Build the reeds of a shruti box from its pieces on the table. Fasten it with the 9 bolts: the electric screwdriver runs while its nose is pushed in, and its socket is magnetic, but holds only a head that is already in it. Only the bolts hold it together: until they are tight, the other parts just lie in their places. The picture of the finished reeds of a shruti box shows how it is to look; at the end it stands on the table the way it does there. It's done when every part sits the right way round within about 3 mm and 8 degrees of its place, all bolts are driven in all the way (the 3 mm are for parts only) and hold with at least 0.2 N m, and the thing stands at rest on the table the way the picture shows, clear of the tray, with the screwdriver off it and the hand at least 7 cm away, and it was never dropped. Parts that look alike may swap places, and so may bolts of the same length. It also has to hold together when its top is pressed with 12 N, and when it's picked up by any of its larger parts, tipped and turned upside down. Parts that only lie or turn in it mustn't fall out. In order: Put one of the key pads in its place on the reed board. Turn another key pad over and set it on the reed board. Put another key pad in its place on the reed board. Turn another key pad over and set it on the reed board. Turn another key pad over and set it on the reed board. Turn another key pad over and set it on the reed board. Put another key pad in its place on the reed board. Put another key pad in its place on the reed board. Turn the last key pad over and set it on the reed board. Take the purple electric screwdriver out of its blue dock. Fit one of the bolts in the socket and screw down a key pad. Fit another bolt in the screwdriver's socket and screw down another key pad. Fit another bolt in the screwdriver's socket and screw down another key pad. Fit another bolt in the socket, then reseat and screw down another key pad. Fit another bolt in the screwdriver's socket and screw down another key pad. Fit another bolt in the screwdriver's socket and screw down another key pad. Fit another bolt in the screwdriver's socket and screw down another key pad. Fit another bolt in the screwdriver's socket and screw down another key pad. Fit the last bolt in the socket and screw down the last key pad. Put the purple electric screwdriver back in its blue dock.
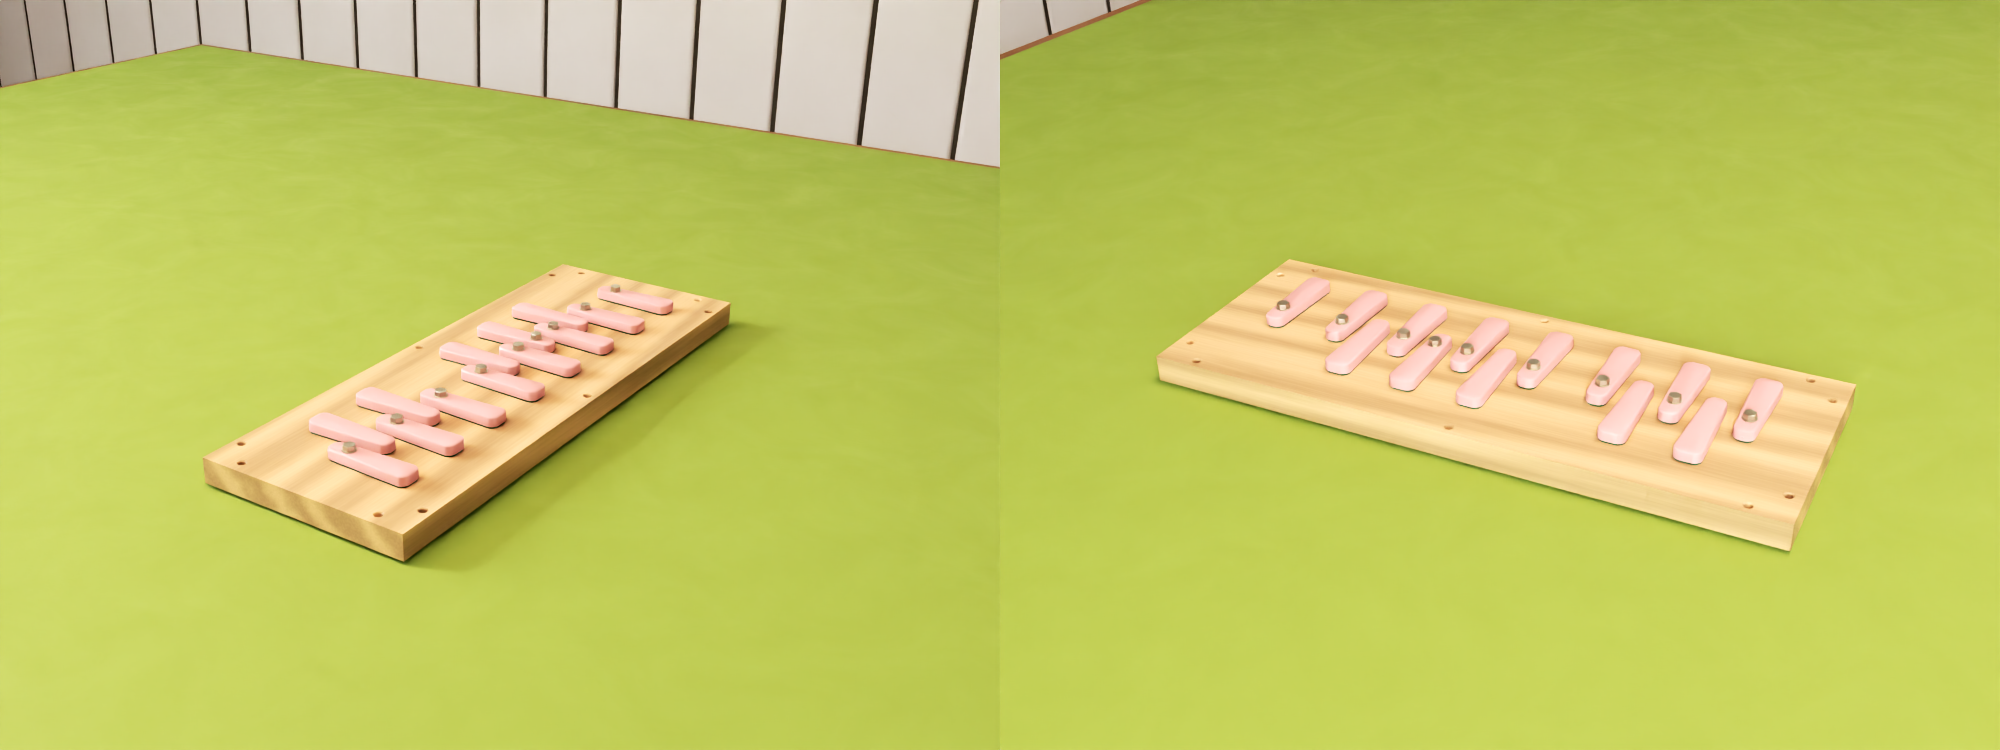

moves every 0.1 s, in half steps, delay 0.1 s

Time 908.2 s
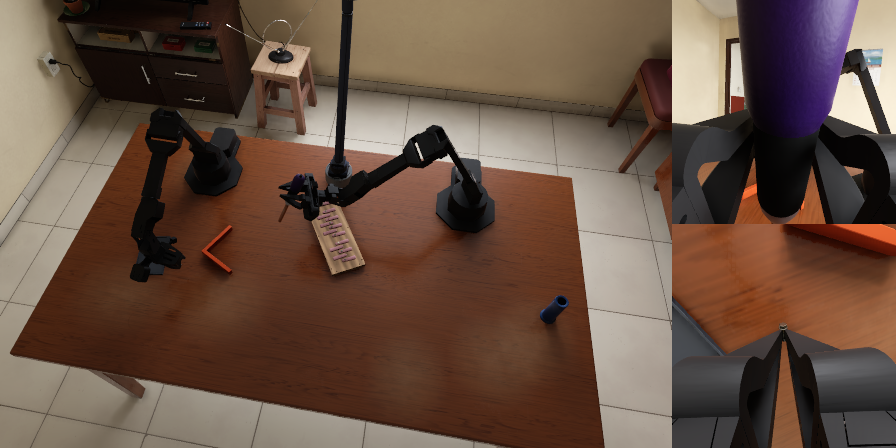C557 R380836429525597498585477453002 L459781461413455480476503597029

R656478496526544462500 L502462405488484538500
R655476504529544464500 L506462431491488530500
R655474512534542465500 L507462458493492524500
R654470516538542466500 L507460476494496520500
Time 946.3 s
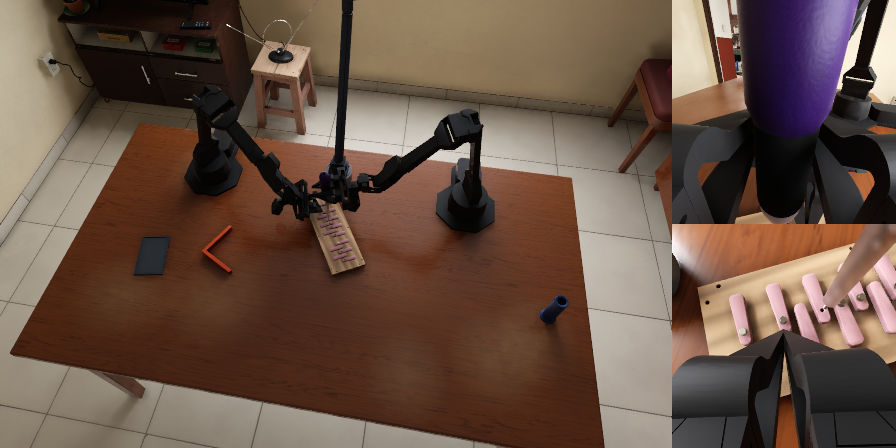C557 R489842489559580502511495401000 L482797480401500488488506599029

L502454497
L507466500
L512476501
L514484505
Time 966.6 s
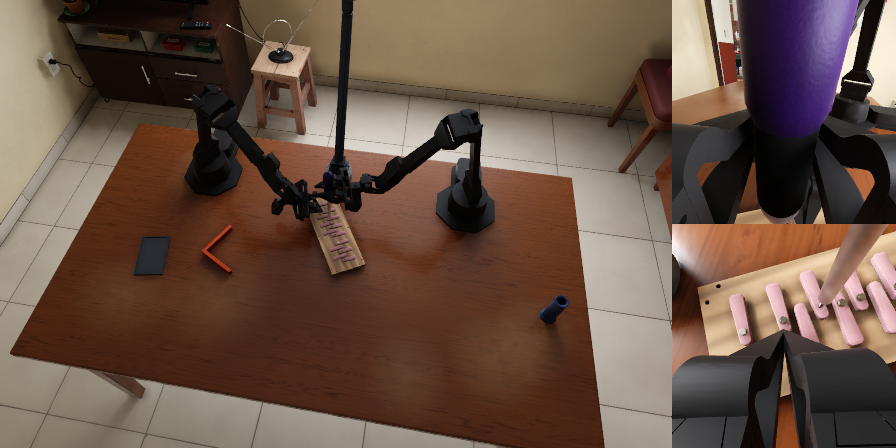C557 R489842489559580502511495401000 L485799481401497487487505599029

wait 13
L498480503
L496480502
L495482504
hold
hold
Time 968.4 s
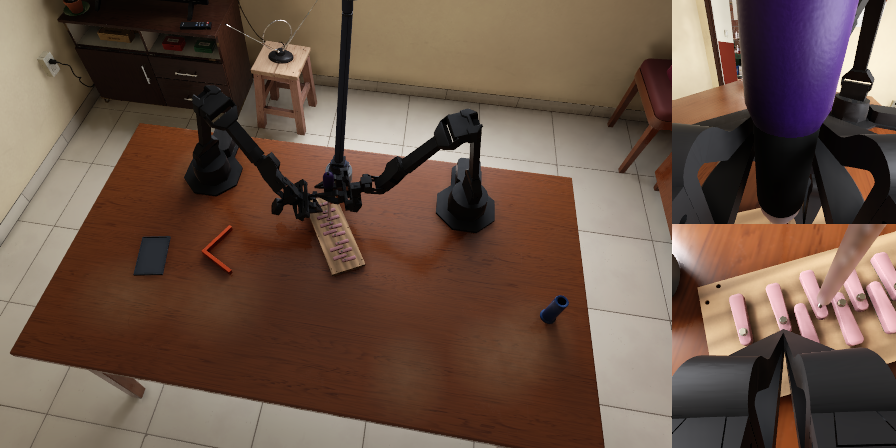C557 R489842489559580502511495401000 L485799481401497487487505599029

L495476504
hold
hold
hold
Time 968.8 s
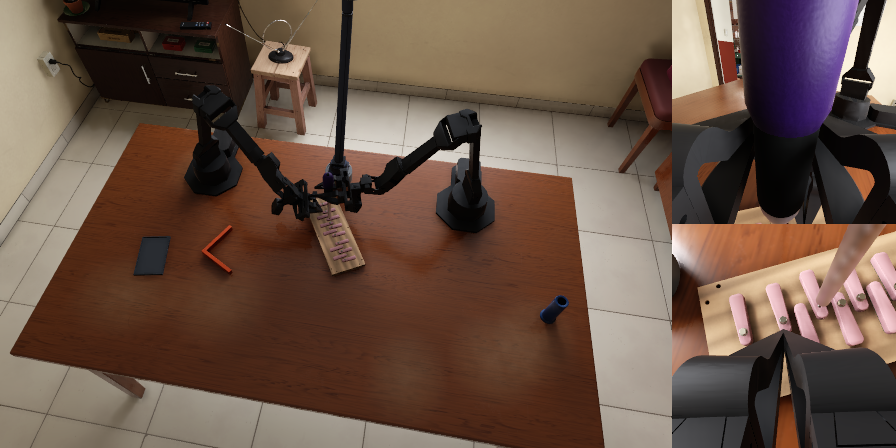C557 R489842489559580502511495401000 L485800481401498487487505599029

hold
hold
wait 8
L494474501
L493474500
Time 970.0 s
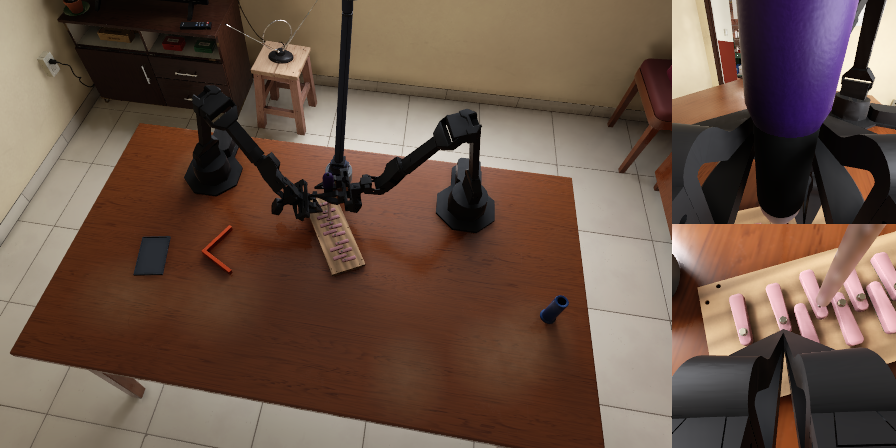C557 R489842489559580502511495401000 L485800481401498487487505599029

L491474499
L489470495
L489470495
hold
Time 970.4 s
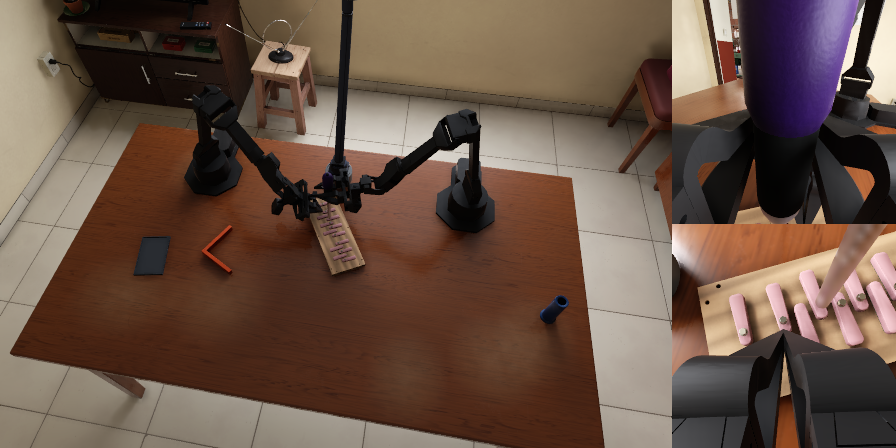C557 R489842489559580502511495401000 L484800481401498488488506599029

hold
hold
hold
hold
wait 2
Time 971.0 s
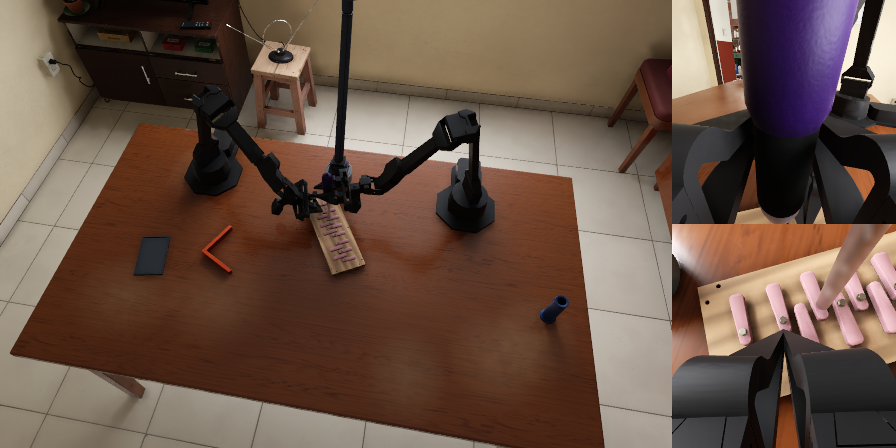C557 R489842489559580502511495401000 L484800481401498488488506599029

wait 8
L493468493
L491466492
hold
L490466493
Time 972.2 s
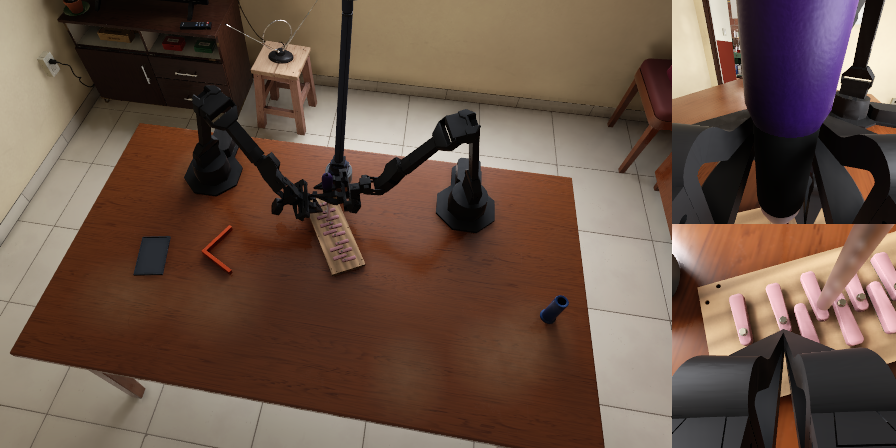C557 R489842489559580502511495401000 L484800481401498488488506599029

L492466494
hold
hold
hold
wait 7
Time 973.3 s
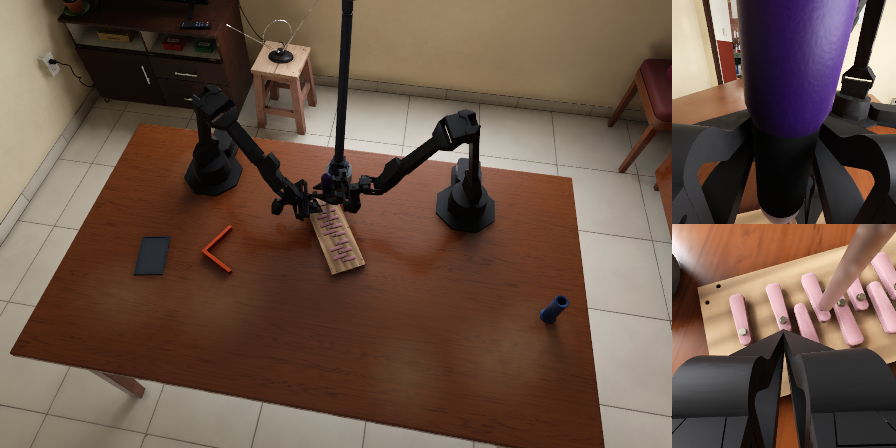C557 R489842489559580502511495401000 L484800481401498488488506599029

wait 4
L494466498
hold
L493464500
L496466502
L499470502
L501476503
L503482502
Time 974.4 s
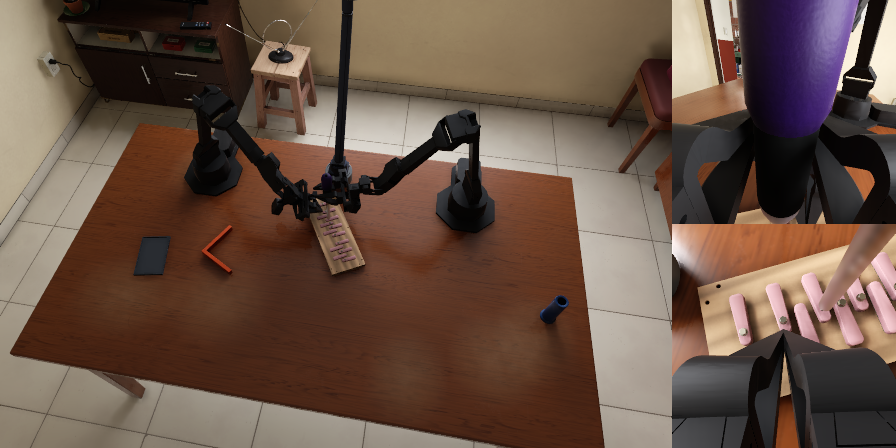C557 R489842489559580502511495401000 L484800480401498487487505599029

L505488503
hold
hold
hold
